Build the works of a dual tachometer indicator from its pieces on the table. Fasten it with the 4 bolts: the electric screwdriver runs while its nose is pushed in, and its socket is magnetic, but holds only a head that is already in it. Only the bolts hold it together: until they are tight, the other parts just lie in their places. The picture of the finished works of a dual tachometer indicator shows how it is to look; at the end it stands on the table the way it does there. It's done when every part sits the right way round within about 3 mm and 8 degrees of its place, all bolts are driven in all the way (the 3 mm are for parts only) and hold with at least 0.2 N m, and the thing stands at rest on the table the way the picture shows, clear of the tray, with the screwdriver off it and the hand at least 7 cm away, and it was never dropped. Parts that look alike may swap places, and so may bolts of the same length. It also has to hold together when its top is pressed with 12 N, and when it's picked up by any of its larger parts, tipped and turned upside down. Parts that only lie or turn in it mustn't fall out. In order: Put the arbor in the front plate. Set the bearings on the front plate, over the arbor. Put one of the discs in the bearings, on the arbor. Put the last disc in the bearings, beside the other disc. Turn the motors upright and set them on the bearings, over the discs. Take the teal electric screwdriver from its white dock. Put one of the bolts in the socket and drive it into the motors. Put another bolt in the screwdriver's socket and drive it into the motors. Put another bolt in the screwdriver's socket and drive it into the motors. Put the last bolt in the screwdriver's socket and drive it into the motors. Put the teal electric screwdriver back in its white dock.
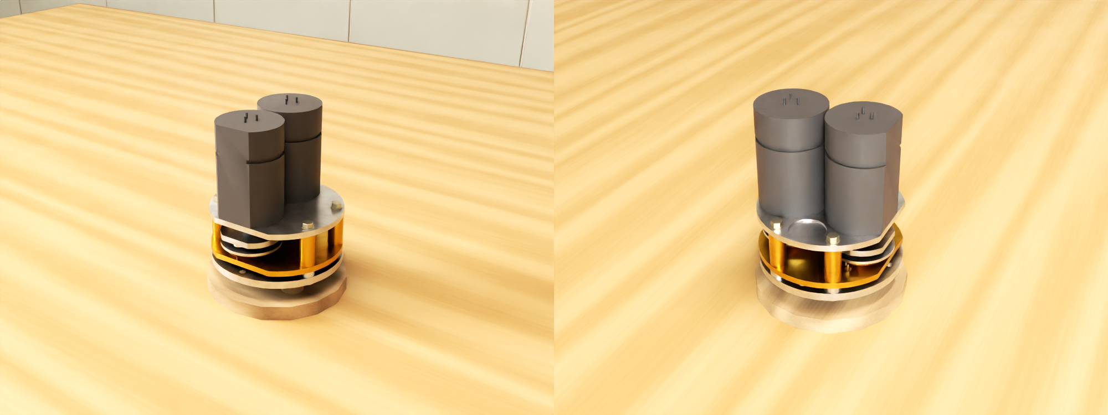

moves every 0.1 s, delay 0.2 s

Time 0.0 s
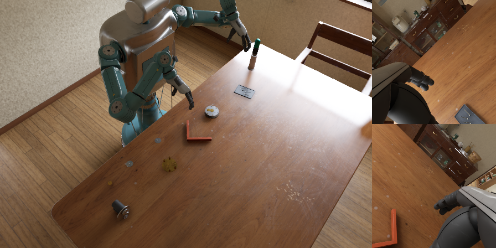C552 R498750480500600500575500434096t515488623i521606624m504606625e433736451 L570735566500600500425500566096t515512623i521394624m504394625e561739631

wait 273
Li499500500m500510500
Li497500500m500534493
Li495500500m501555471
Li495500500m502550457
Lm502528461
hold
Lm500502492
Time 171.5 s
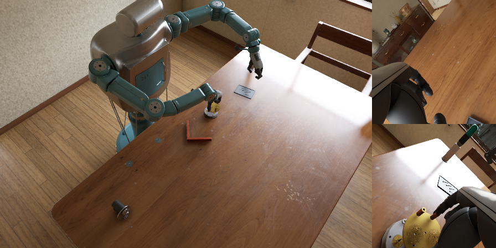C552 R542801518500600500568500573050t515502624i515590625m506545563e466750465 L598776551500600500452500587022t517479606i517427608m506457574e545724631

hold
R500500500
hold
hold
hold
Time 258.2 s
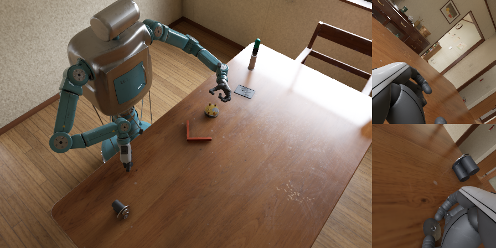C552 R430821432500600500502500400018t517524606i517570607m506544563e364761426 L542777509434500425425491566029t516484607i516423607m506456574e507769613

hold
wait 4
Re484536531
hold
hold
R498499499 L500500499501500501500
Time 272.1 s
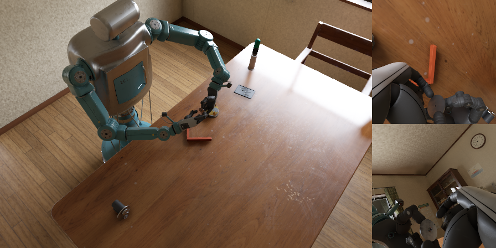C552 R521777485566500575565450443028t516517607i516577608m506544574e404788464 L521777485434500425490401509017t517476607i517432608m506455565e527748593

R475497469493500506500 L504504507503505490500
R472497465490500508500 L505505509504507487500
R470497462489499509500 L505506510505508485500
R469497461489499510500 L506507510506508484500
R469497462488500510500 L505507510505508484500
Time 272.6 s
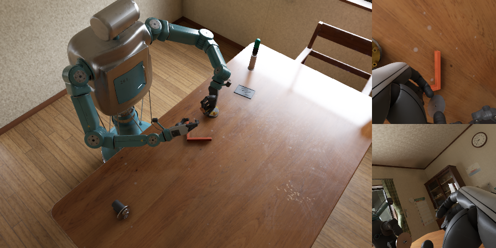C552 R508777469565516574570451449028t516517607i516577608m506544574e388780442 L523779489429515432474403505017t517476607i517432608m506455565e528745593

R470497462488500511500 L504508510505509484500
R471497462488500511500 L504507510505508485500
R471498462488500511500 L505507510506508485500
R470499462488499510500 L505508510506508484500
R470498462488499511500 L504508510505508484500
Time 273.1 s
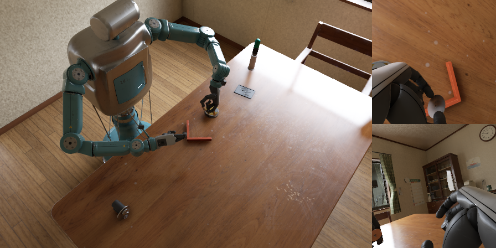C552 R492776448560543568579455459028t516517607i516577608m506544574e373757423 L525784495427541445449414502017t517476607i517432608m506455565e529741593

R470497462487500511500 L503508510505508484500e502492502
R469496462487500511500 L504508510505509485500
R469497462488499511500e481470497 L504508511505509485500
R470498461488499511500 L503508511505508484500
R470500461488500511500 L503508510505508484500
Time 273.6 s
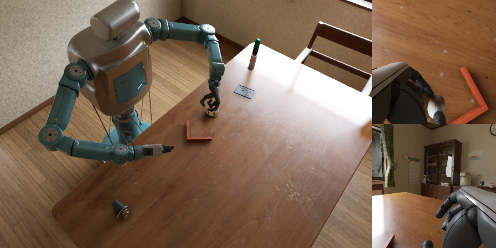C552 R476776428549567556587463468028t516517607i516577608m506544574e362736418 L528789501435565461428431504017t517476607i517432608m506455565e529738594

R469499461488500511500 L503509510506508484500
R469499462488500511500 L503509510506508485500
R468498461488500511500 L503508510505508485500
R469499461488500511500 L503508511505508484500t499497498
R470501461487500511500 L502509511505508484500
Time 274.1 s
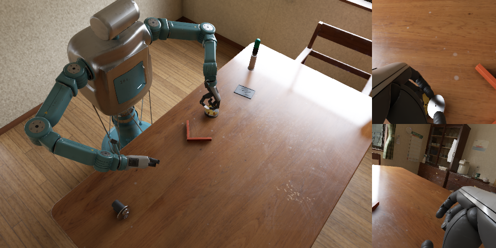C552 R460777407534585539593474475028t516517607i516577608m506544574e355728418 L530794507452585476412453511017t517476607i517432608m506455565e529737595

R471503463487500511500 L502509510505508485500
R471504464488500511500 L502509510505508485500
R471506465488500511500 L503509511506508484500t500498499
R472508464488500511500 L503509512506508484500t501497500i500503500
R474509465489500510500 L503508510505508485500
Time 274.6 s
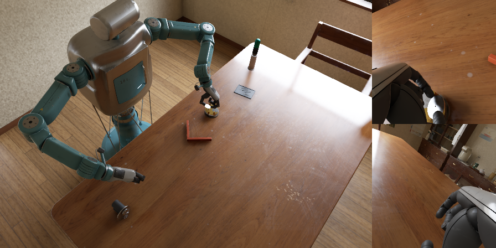C552 R445778389519596521597486479028t516517607i516577608m506544574e353725419 L532799512473596488405475520014t516474606i518434607m506455565e529738596

R477509469490500509500 L502507509504507487500i500502500
R481507476492500507500 L502506507503505490500t500497499i500502500
R487504484494500505500 L501505505502504493500i500502500
R493502491 L500503503502502496500t500497499
R497501496498500501500 Li500502500
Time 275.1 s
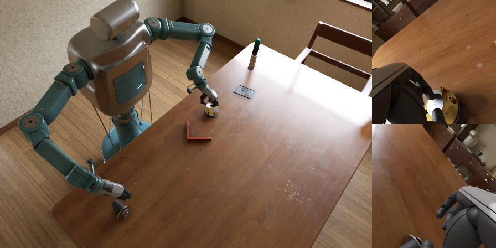C552 R431782371502600502598498480028t516517607i516577608m506544574e353724419 L535803518498600499405498531009t517470606i518438606m506455565e528740597

L500500500500500500500t500499500m500501501
Lm500501502
Li500497501m500501503
Lt500501501m500500504
Lm500500504
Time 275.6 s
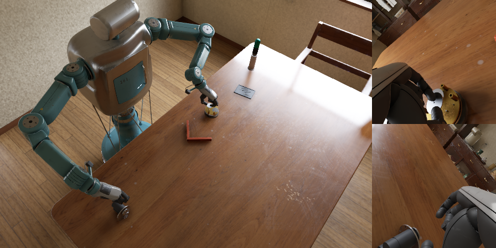C552 R429783369500600500598500480028t516517607i516577608m506544574e353724419 L535803519500600500406500533005t517469605i518440607m506456566e528740597

Lm500500503
Lm500500503
hold
hold
Lm500500501
Li499499500
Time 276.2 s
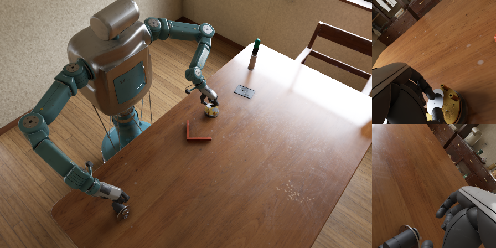C552 R429783369500600500598499480028t516517607i516577608m506544574e353724419 L535803519500600500405500533008t517469606i518437607m506456572e528740597

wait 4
Lm500500501
hold
hold
hold
L500502500501500499500
L499504500501501499500
L499508500502502498500e501501496
L499510500502502497500
L499511500502501497500
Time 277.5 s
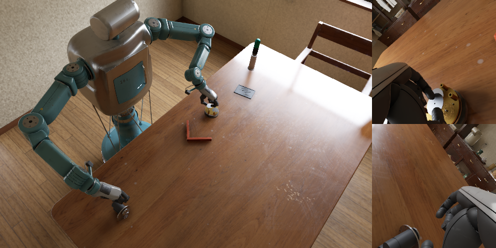C552 R429783369500600500598499480028t516517607i516577608m506544574e353724419 L535805519501600501406500533008t517470606i518436608m506456573e528741596

L499510501502501498500
L499508501
L499505500
L500502500500500499500
hold
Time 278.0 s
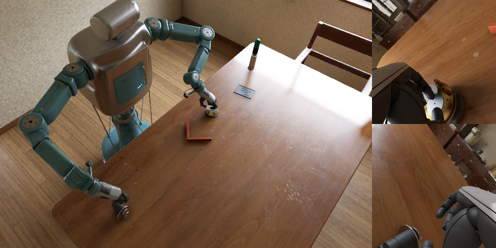C552 R429783369500600500598499480028t516517607i516577608m506544574e353724419 L534809519505600504407503535008t517470606i518436608m506456573e528743594

L500500500
hold
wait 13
L499501500500495500500
L499501500499489500500
L500501499499490500500
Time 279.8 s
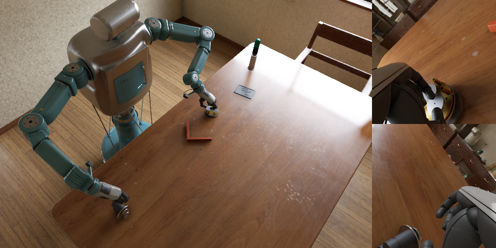C552 R429783369500600500598499480028t516517607i516577608m506544574e353724419 L535810519505600504406504535008t517470606i518436608m506456573e528743594

hold
L500501500
L500502500
hold
L500502501
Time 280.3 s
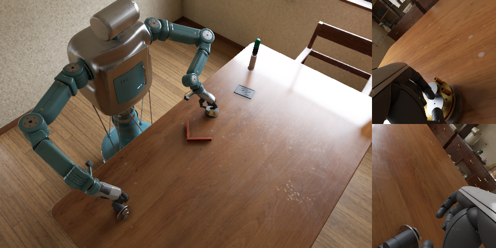C552 R429783369500600500598499480028t516517607i516577608m506544574e353724419 L534810519505600504403504525008t517470606i518436607m506456573e528745591

hold
L501502501
Lt501500500m500500501
L500500500
hold
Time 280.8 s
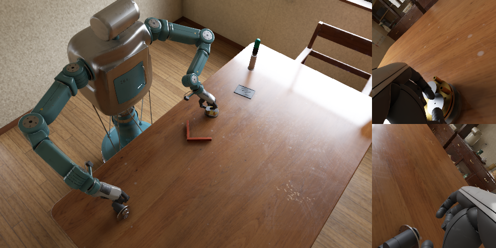C552 R429783369500600500598499480028t516517607i516577608m506544574e353725419 L534811519505600504403504525009t517470607i518436607m506456573e528745592

hold
hold
hold
hold
Lt500500499
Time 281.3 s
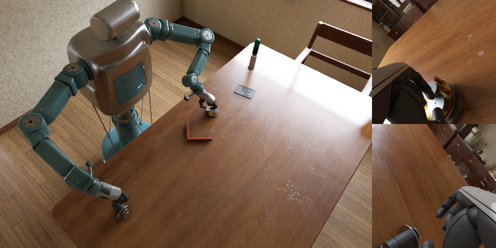C552 R429783369500600500598499480028t516517607i516577608m506544574e353724419 L534811519505600504403504525009t518470607i518436607m506457574e528745592

hold
L500501500t500502499i500499500
Lt499508500i499493500
L500501500t497513500i498488500
Lt497514500i499487500
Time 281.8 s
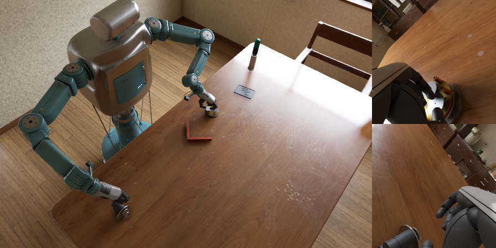C552 R429783369500600500598499480028t516517607i516577608m506544574e353724419 L534811519505600504403504525010t518471606i518436607m506457574e528745592

Lt498510500i499491500
Lt501502500i500498500
Lt501499500i500502500
L500498500t501498500
L500495500
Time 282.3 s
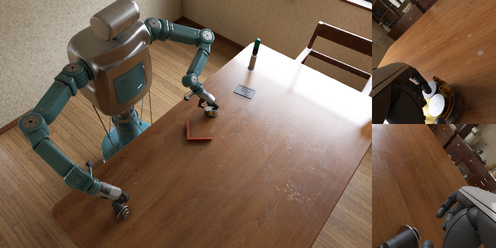C552 R429783369500600500598499480028t516517607i516577608m506544574e353724419 L534811519505600504403504525028t516483607i516423607m506456574e528745592

L500490501
L501486502
L501483504
L502482505
L502485504
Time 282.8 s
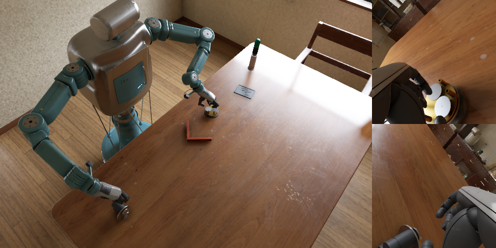C552 R429783369500600500598499480028t516517607i516577608m506544574e353724419 L535805520505600504403504525026t516482607i516425607m506456574e528743593

L502490502
L501495501
L501498501
hold
L500500500
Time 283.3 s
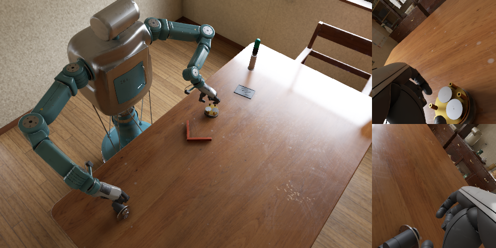C552 R429783369500600500598499480028t516517607i516577608m506544574e353725419 L535801521505600504403504525026t516482607i516425607m506456574e528741595

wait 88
Rt500498503i500503505m500499504
Rt501492512i501511514m499502520
Rt500482516i503521516m498522541
Rt500475513i506523511m499547546
Rt498479505i506516503m501559530
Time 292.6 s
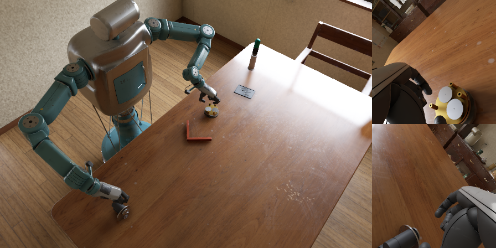C552 R429783369500600500598499480044t517509618i517589621m505546595e353724419 L535801521505600504403504525026t516482607i516425607m506456574e528741595

Rt499489501i505506500m502542512
Rt499495499i502501499m502522500
hold
Rm500503499
hold
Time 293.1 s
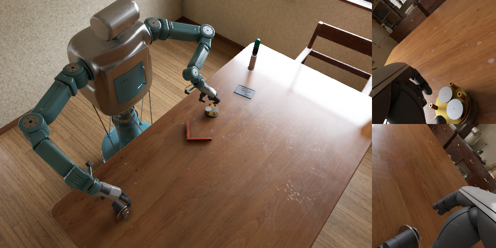C552 R429783369500600500598499480096t515488623i523602625m507605625e353724419 L535801521505600504403504525026t516482607i516425607m506456574e528741595

hold
B500504500
B500515500
B500531500
B500543500
B500545500
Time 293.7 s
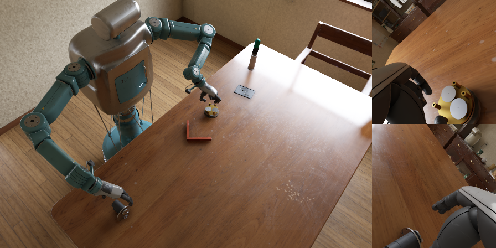C552 R433783373501600500598499480096t515487623i523601626m506606625e357725423 L539800525505600504403504525026t516482607i516425607m506456574e533741600

B500538500
B500523500
hold
hold
hold
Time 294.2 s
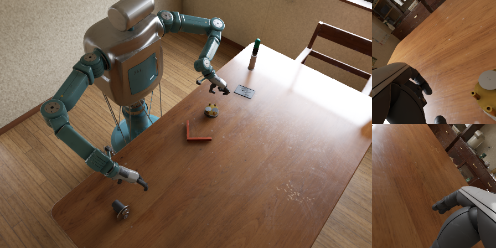C552 R445782387500600499598500480096t515487623i523601626m506606625e368724436 L551801539505600504403504525026t516482607i516425607m506456574e544741612

hold
hold
hold
hold
hold
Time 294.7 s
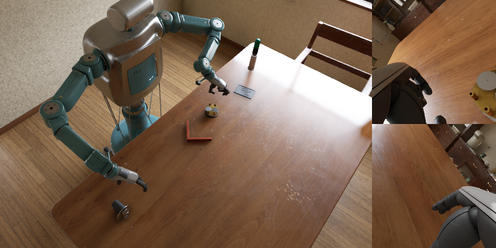C552 R444783386500600500598499480096t515487623i523601626m506606625e368724435 L550801538505600504403504525026t516482607i516425607m506456574e543741612

hold
hold
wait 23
L503498502
L507495505
L514490509500501501500
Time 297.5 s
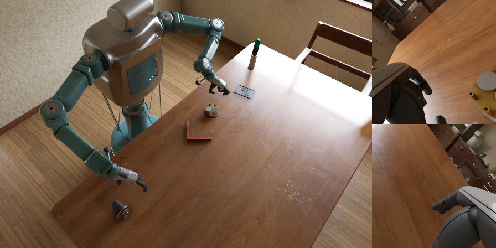C552 R444783386500600500598499480096t515487623i523601626m506606625e368725435 L550801538505600504403504525026t516482607i516425607m506456574e543741612

L521486514499502501500
L528482519499503501500
L533479523499503501500
L536477525499503501500
L536477526499503502500
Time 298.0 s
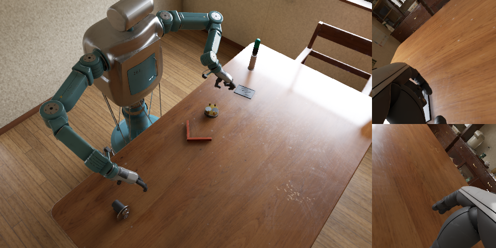C552 R444783386501600500598499480096t515487623i523601626m506606625e368725435 L562793546504600503404503528026t516482607i516425607m506456574e541734624

L536476525499504502500
L536476524499504501500
L533477522499503501500
L529480520499502501500
L522485515
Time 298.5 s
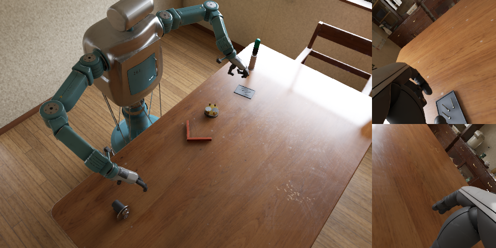C552 R444783386501600500598499480096t515487623i523601626m506606625e368725435 L580781559501600501406500534026t516482607i516425607m506456574e536727637

L515490511500501500500
L508495505500501500500
L503498502
hold
hold
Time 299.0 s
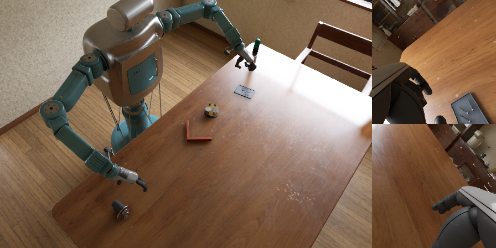C552 R444783386500600500598499480096t515487623i523601626m506606625e368725435 L587776564500600500407500536026t516482607i516425607m506456574e534725639

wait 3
R504499501500500498500
R510498503501501494500
R517496504502503489500
R523493505503505484500
R527489505504507480500
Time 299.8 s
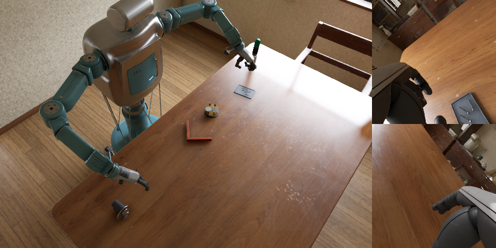C552 R448782387509600501597492479096t515487623i523601626m506606625e368725435 L587776564500600501407500536026t516482607i516425607m506456574e534725640

R529485505505510477500
R529481501506513474500e493512504
R525478497507517472500
R518477491509521472500
R509477484511525473500
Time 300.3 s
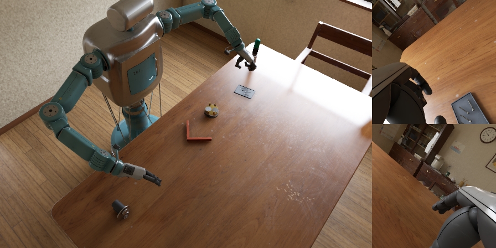C552 R464773388549587504580457458096t515487623i523601626m506606625e365730437 L587776564500600500407500536026t516482607i516425607m506456574e534725640

R499481479513529475500
R488488475514532477500
R477496473516534481500e488510507
R468506473517535486500
R461516477519535491500e489506507
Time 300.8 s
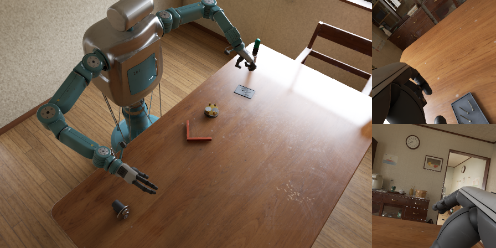C552 R463764376579560486524449417096t515487623i523601626m506606625e359734440 L587776564500600500407500536026t516482607i516425607m506456574e534725640

R457524484519534494500
R453532492520532499500e490504506
R454533499520529502500 Le500497500
R457535507519526504500e493501505
R460530512517523506500
